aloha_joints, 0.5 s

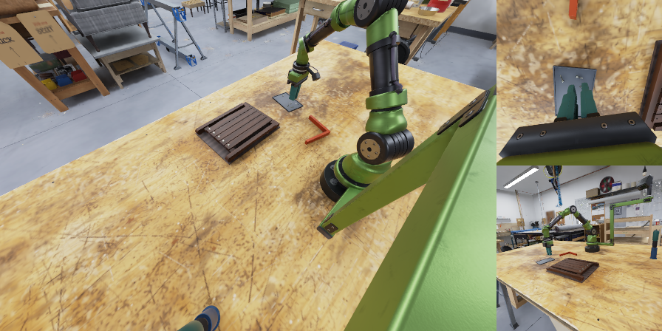R joints 26 38 -4 89 -13 62 -51, 418 -228 62, 0 0 -100, -5 100 0, 12. Camera 32 450 536, 41 -40 -82, -69 -72 0
[0.446, 0.661, -0.078, 1.554, -0.224, 1.088, -0.886, 0.13]

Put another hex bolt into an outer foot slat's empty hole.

[0.495, 0.785, -0.105, 1.458, -0.187, 1.056, -0.836, 0.13]
